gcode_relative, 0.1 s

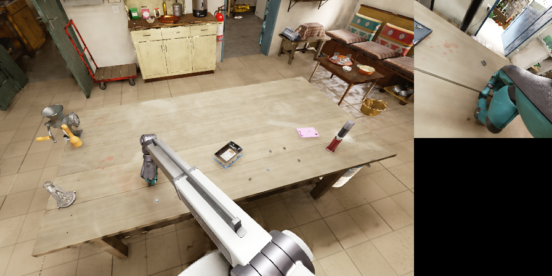R 605 279 7, 1 -1 -100, -95 31 -1, 0, tips 17 36 104, 19 58 104, 7 33 75, -8 29 68, -17 31 60. Base. Camera 31 151 904, 65 -19 -73, -27 -96 0

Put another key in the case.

G91 G1 X1.0 Y-14.8 Z8.6 A0.1 B0.4 C-1.2 S0.3
